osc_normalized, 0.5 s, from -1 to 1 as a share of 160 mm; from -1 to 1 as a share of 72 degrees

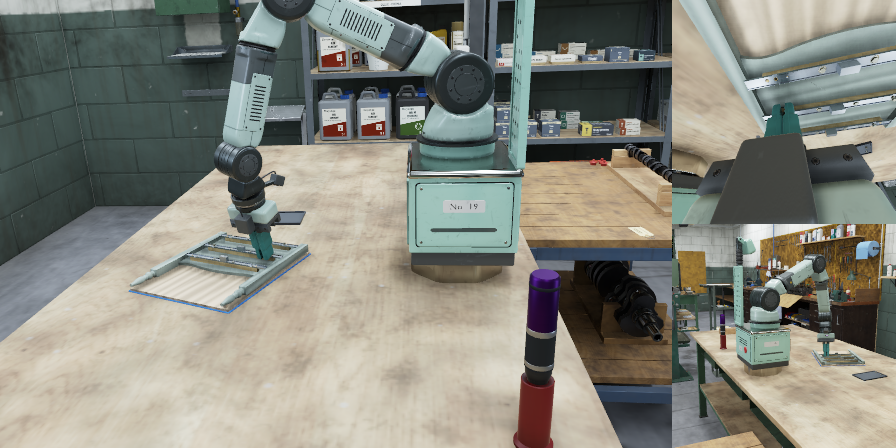R 407 26 800, -9 -26 -96, 94 -35 0, 5. Camera 81 1213 1284, 13 -93 -33, -99 -12 -5

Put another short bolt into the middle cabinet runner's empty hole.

[0.002, 0.002, -0.006, 0.000, 0.000, 0.000, 0.88]
